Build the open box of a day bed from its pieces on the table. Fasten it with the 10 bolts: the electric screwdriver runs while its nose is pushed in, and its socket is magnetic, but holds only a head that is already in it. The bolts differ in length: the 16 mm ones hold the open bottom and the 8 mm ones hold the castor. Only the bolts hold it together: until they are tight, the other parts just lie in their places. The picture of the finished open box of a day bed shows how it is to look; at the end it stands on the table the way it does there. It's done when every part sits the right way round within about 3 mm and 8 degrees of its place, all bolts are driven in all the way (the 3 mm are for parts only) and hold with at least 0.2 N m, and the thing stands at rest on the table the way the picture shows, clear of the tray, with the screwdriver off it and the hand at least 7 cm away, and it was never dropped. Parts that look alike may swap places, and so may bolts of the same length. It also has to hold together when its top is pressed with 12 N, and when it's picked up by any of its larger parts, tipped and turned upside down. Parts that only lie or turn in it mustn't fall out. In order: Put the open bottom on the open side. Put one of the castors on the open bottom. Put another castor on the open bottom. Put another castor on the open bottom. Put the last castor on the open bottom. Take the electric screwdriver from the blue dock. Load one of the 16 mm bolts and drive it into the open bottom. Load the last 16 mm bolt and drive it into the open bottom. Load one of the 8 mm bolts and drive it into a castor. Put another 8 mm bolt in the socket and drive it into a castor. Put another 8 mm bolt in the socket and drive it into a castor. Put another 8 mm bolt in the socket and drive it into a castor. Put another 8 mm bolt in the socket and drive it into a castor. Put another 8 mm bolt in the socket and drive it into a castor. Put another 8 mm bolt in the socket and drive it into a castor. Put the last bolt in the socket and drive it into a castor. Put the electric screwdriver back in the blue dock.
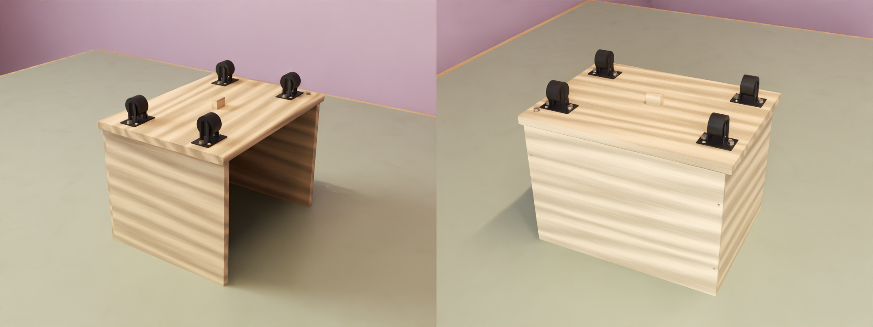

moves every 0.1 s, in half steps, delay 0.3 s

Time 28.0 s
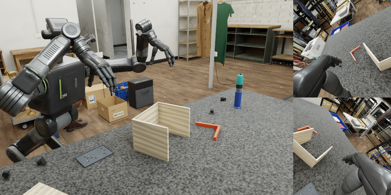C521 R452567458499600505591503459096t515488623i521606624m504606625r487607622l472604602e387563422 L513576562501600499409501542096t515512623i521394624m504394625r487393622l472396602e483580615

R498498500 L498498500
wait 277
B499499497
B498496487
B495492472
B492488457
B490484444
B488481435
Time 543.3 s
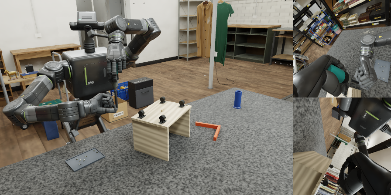C521 R466596473595526516484499599000t518540606i519552608m506545563r490543556l478541551e357597473 L466570478499600500495500600029t514479624i523436626m507435625r490457556l478458551e503524564

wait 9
Li498513496
hold
Rt500513492
Ri503485488
hold
Lt501472492
hold
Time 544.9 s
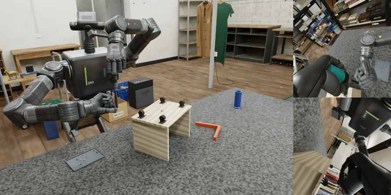C521 R466596472595526516484499599000t518540606i519552608m506545563r490543556l478541551e357597473 L467570478499600500495500600029t514479624i523436626m507435625r490457556l478458551e503524564

hold
hold
hold
hold
hold
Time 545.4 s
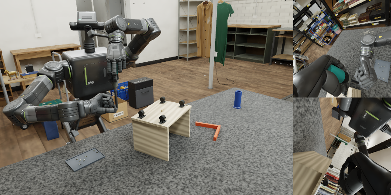C521 R466596473595526516484499599000t517540606i519552608m506545563r490543556l478541551e357597473 L466570478499600500495500600029t514479624i523436626m506435625r490457556l478458551e503524564

hold
hold
Lm499513495
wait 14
Rt501513493
hold
hold
hold
hold
hold
hold
hold
hold
Lt501473492
hold
hold
hold
hold
hold
hold
hold
hold
hold
Lt500473492
hold
hold
hold
hold
hold
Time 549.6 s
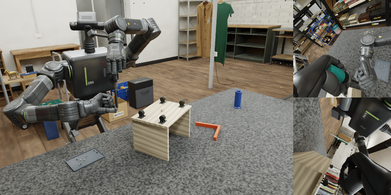C521 R466596472595526516484499599000t517540606i519552609m506545563r490543556l478541551e357597473 L466570478498600500495500600029t514479624i523436626m506435625r490457556l478458551e503524564

hold
Rt501508496i502490492
Rt500502499i500497498
Rt500499500i500501500
Rt500498500i500502500 Lt501473492
Rt500497500i500502500 L501494504
R500502502t500497500i500504500m500500501 L501488504
R498508502t500496500i499506500m500499505r500498504l501498503 L503480503
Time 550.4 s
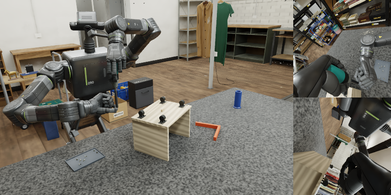C521 R466596473595526516484499599000t517539607i519552609m506545563r490543556l478541551e358597473 L466569478498600500495500600029t513479624i523436626m506435625r490457556l478458551e503524564

R492514502t500498500m500498507r500499504l501498505 L513474501
R481524498499500506500m500499508r500497504l500499504 L533476499e505498503
R465542490496496517500i500501499r500499505l500500502 L563492496500498500500
R453556482491494535500r500499505l500500502 L587506493500496500500
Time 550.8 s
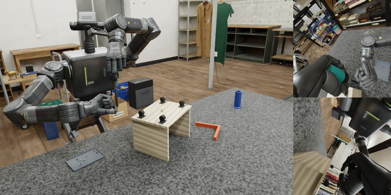C521 R465598472595526516484499599000t517536607i519558609m506544566r490542558l479540553e357598473 L467568478499600500495500600029t513479624i523436626m506435625r490457556l478458551e503524564

R444564478487490552500m500500502 L598520490500494500500
R443560474484488567500l500500502 L588520488
R443560474480486574500r500500501l500500502 L558528495
R443560476478486575500 L527532500e515514503
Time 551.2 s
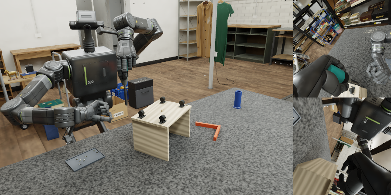C521 R458607470590540517482499598002t517535607i518560608m506544572r490540564l479539557e355597474 L479567476499600500493500600029t513479624i523436626m506435625r490457556l478458551e506525565

R441562476476486573500 L507534505t502473492
R441562476474486574500l501500501 L501528504
R443564476472488574500 L500522502
R448562477473488572500 L502512502
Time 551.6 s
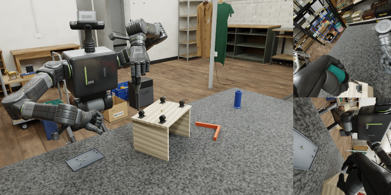C521 R447621465561578517473501596002t517535607i518560608m506543574r490540566l478539559e359589471 L489574474499600500492500600029t513479624i523436626m506435625r490457556l478458551e512530566

R454560478475488563500e556484495
R463554482479490550500e551482497 L499498504
R475546487485494532500 L499496504m500513494
R487534495491496516500
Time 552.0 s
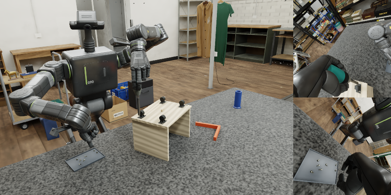C521 R435636460518598505464502593002t517535607i518560608m506543574r490540566l479539560e368584470 L489578474499600500492500600029t513479624i523436626m506435625r490457556l478458551e513532566

R494526499
R498516500498500502500
hold
hold
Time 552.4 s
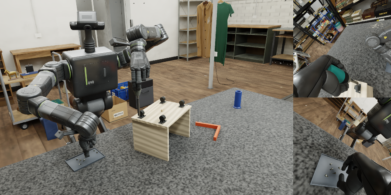C521 R430645457498600497460502591002t517535607i518560608m506543574r490540566l479539560e375583469 L489578474499600500492500600029t513479624i523436626m507435625r490457556l478458551e513532566

hold
hold
hold
Lt503473492
hold
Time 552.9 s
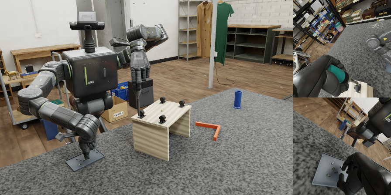C521 R430647456497600496460502592002t517535607i518560608m506543574r490540566l479539560e375584470 L489578474499600500492500600029t513479624i523436626m507435625r490457556l478458551e513532566

hold
hold
hold
hold
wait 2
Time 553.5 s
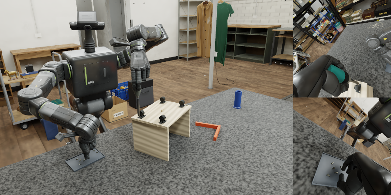C521 R430647456497600496460502592002t517535607i518560608m506543574r490540566l479539560e375584470 L489578474499600500492500600029t514479624i523436626m507435625r490457556l478458551e513532566

hold
L502498508
L505498511
L505498511
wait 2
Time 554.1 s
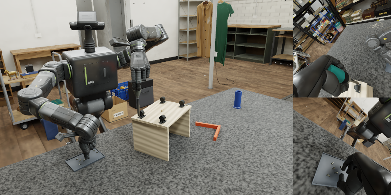C521 R430647456497600496460502592002t517535607i518560608m506543574r490540566l479539560e375584470 L489579475499600500492500600029t514479624i523436626m507435625r490457556l478458551e513532566

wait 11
L501496504
L501498504
L503500503
L503502503
L503502503m499513495
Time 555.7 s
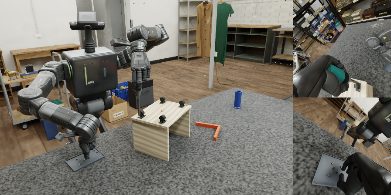C521 R430647456497600496460502592002t517535607i518560608m506543574r490540566l479539560e375584470 L490579475499600500492500600029t514479624i523436626m507435625r490457556l478458551e514532567

L501504506
L501506504
L501506504
L501496504
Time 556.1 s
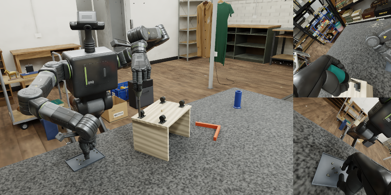C521 R430647456497600496460502592002t517535607i518560608m506543574r490540566l479539560e375584470 L490580475499600500492500600029t514479624i523436626m507435625r490457556l478458551e515533567

hold
hold
hold
hold
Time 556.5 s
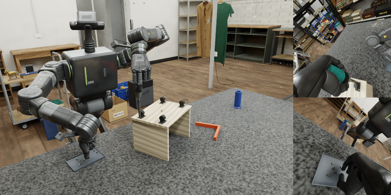C521 R430646456497600496460502592002t517535607i518560608m506543574r490540566l479539560e375584470 L490581476499600500492500600029t514479624i523436626m507435625r490457556l478458551e515533567

hold
hold
Lt502473492
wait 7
L501498504
L499502504
L499506504
L500508502
hold
L500506502
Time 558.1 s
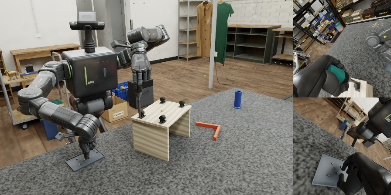C521 R430646456497600496460502592002t517535607i518560608m506543574r490540566l479539560e375584470 L490581476499600499492501600029t514479624i523436626m507435625r490457556l478458551e515533567

Li499513496
Lt501473492
hold
Le514534491
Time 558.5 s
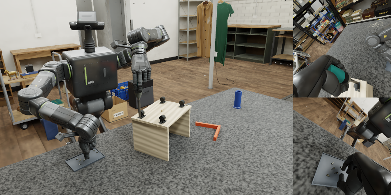C521 R430647456497600496460502592002t517535607i518560608m506543574r490540566l479539560e376584470 L490581476499600499492501600029t514479624i523436626m507435625r490457556l478458551e515533567

L501506504
L501508504
L501506504t502473492
hold
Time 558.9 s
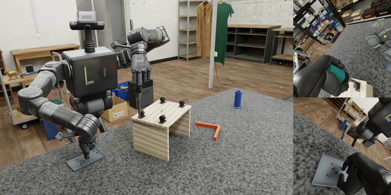C521 R430646456497600496460502592002t517535607i518560608m506543574r490540566l479539560e376584470 L490581475499600499492501600029t514479624i525436626m507435625r490457556l478458551e516535567

L501508504
hold
Lt503473492
hold
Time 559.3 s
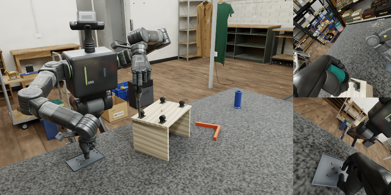C521 R430646456497600496460502592002t517535607i518560608m506543574r490540566l479539560e376584470 L490582476499600499492501600029t514479624i525436626m507435625r490457556l478458551e517537566

L501508504
R498500502t500499500i500501500
R494506499500504500500
R489512496500506500500t500498500 L499508504
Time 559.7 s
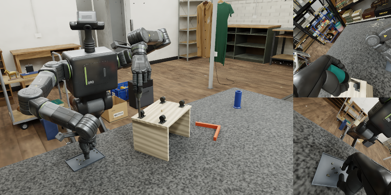C521 R430647456497600496460502592002t517535607i518560608m506543574r490540566l479539560e376584470 L490582475499600499492501600029t514479624i525436626m507435625r490457556l478458551e517537566

R487518495500506500500
R487518497500504500500
R492518500
R498514500500502500500 L500508502
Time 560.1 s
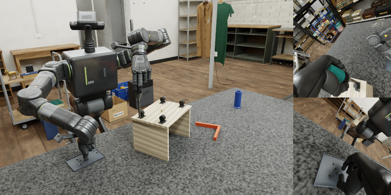C521 R428648456497600496462502593003t517534607i518560608m506543574r490540566l479539560e375584470 L490582476499600499492501600029t514479624i525436626m507435625r490457556l478458551e517537566

R500508502
hold
Ri499501500 L499508504
hold
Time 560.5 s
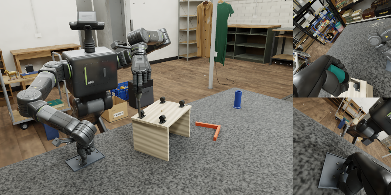C521 R427652455497600497464502593004t517533607i518560608m506543574r490540566l479539560e374586470 L490582475499600499492501600029t514479624i525436626m507435625r490457556l478458551e517537566

hold
Li497513495
R502498502i500501501
L499508504t503472492
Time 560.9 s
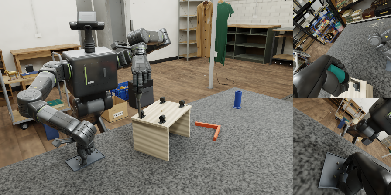C521 R427652455497600497464502593004t517533606i518561607m506543574r490540566l479539560e374586470 L490582476499600499492501600029t514479624i525436626m507435625r490457556l478458551e517538566

R502500502 Li497513496
Rt500503500i500497501
Rt500505500i500495500 L500508502
R500498502
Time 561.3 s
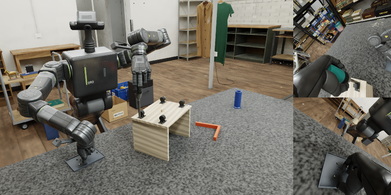C521 R427652455497600497464502593004t517533607i518561608m506543574r490540566l479539560e374586470 L490582476499600499492501600029t514479624i525436625m507435625r490457556l478458551e517538566

Ri500495500
Ri500495500
Rt500501500 L499508504
Rt500502500i500496500
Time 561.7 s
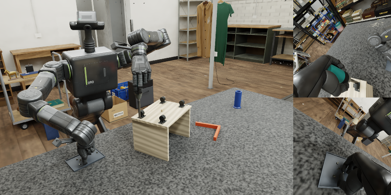C521 R427652455497600497464502593000t517537607i518557608m506543574r490540566l479539560e374586470 L490583475499600499492501600029t515479624i524436626m506435625r490457556l478458551e517538566

Rt500504500
Rt500504500i500498500e500510502 Lt502472492
Rt500501499i500498499 L497508503t495472492m500511495
Rt501502498i501497498m500500497r500500497l500500498 Lt490474492
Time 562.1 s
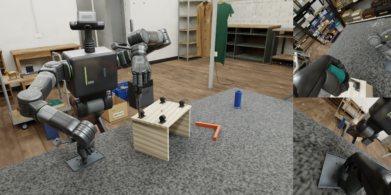C521 R427652455497600497464502593000t517539607i519553608m507543574r490540566l479539560e374586470 L491583476499600499492501600029t518480624i524435626m506436625r490457556l478458551e517538566

Lt491474492m500512495
Rt500503498i501496498m500500497r500500497l500500497
Rm500500497r500500497 Lt492473492
Rm500500497l500500498 L501510504t492473492
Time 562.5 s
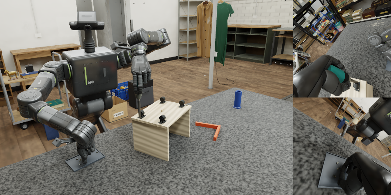C521 R427652455497600497464502593000t518540606i519552608m507543572r490540564l479539558e374587470 L490583476499600499492501600028t520479624i524436626m506435625r490457556l478458551e517538566

Rm500500497r500501498l500500498 Lt491473492
Rr500501498l500501498 L501508504i498512496
Rm500501498 Lt491473492
Rr499501499l500501499 Lt491473492
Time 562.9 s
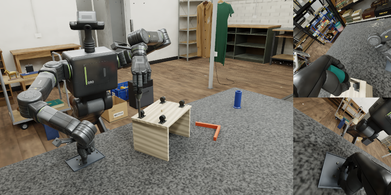C521 R427652455497600497464502593000t518539606i519552608m507544568r490540561l479540556e374587470 L490583476499600499492501600028t519479624i524437626m506435625r490457556l478458551e517538566

L501510504t490473491i499512496
hold
R500494502 Lt490473491
R500488502 L503508503i498511496
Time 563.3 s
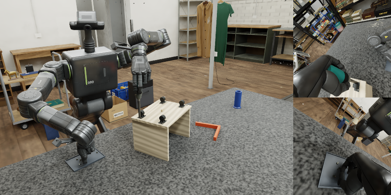C521 R427652455497600497464502593000t518539606i519552608m507544566r490541559l478541554e374587470 L490583476498600499492501600028t518479624i523437626m506435625r490456556l478458551e517538566

R500478502
R500476502 L503508503t490472491
Lm500512495
hold
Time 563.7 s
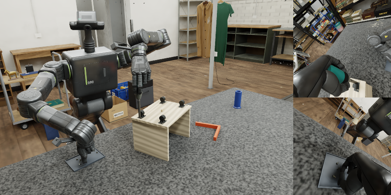C521 R427651455497600497464502593000t518539606i519552608m507545566r490541559l478541554e374587470 L490583476498600499492501600028t517480624i524437625m506435625r490456556l478458551e518538566

Li498510497
hold
Lt490472491
hold
